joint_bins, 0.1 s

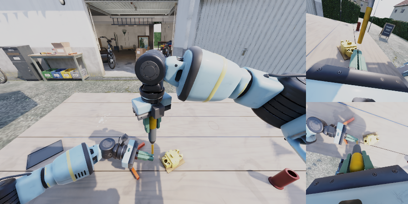R joints 130 12 -83 93 102 -99 54, 461 3 280, 0 0 -100, 48 -88 0, 31. L joints 74 37 -72 90 143 -46 85, 460 9 74, -13 -98 -15, -99 13 0, 2. Torso joints 393. Base. Camera 208 0 555, 83 0 -56, 0 -100 0

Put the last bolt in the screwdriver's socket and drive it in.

128 128 128 128 128 128 128 1 128 128 128 128 128 128 128 0 128 128 128 128
